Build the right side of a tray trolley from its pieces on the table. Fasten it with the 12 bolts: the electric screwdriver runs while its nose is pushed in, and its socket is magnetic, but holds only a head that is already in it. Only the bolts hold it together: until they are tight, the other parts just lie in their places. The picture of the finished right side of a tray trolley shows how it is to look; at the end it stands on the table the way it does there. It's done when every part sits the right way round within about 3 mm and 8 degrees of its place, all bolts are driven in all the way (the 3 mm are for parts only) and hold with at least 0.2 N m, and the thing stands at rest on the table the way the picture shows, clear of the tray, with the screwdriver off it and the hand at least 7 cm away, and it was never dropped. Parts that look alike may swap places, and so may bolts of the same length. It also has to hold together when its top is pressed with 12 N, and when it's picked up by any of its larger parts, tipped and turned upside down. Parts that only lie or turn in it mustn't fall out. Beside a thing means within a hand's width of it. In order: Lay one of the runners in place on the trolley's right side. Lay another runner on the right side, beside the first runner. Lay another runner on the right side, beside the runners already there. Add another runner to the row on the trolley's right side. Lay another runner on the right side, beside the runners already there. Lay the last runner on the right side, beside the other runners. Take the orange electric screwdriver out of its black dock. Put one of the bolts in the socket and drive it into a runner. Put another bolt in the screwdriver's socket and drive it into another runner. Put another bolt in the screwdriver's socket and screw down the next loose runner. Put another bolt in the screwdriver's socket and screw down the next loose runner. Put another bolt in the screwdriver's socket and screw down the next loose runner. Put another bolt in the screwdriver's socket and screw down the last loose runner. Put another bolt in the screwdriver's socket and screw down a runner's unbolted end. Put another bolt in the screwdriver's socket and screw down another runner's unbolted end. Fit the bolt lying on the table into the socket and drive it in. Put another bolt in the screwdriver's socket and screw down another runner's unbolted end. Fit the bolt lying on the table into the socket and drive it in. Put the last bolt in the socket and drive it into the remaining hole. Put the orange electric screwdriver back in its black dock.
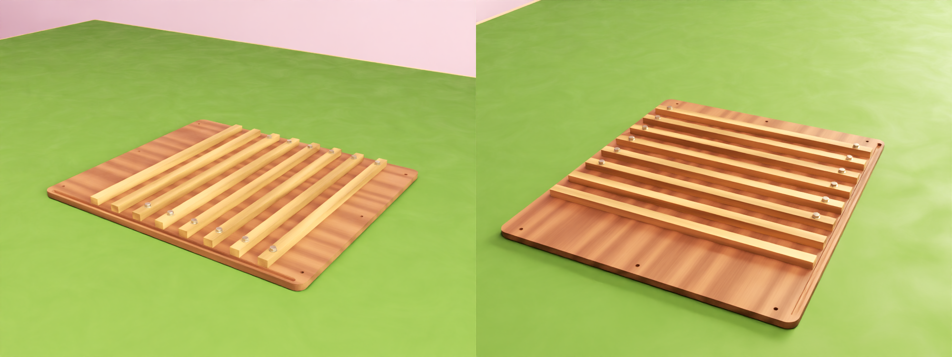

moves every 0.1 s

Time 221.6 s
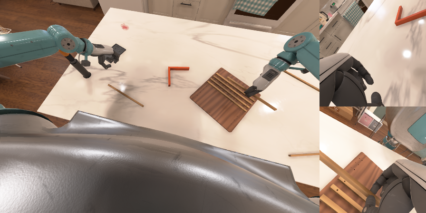C569 R610619319501600500426500432000t518535606i519554608m506543569e612555273 L437616360500600500431500428009t517471606i518436607m507457574e375546291 E515569

R501501500500500501500 B500519500
B500511499
hold
hold
Ri500498498
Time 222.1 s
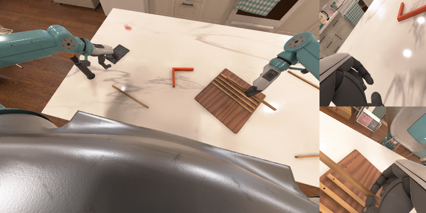C569 R608619310500600500426500433000t518535606i519554608m506543569e611554264 L436615352500600500430500429009t517471606i518436607m507457574e374545284 E515569

hold
hold
hold
hold
hold
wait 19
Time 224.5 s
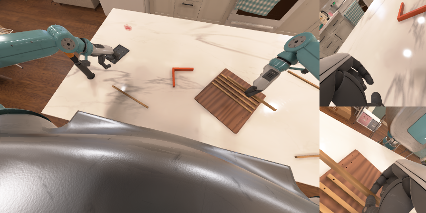C569 R608619310500600500426500433000t518535606i519554608m506543569e611554264 L435616352500600500430500429009t517471606i518436607m507457574e374545284 E515569

R497502499
R491506498501500499500
R482513497502500498500
R470521495503501497500
R463527494503501497500
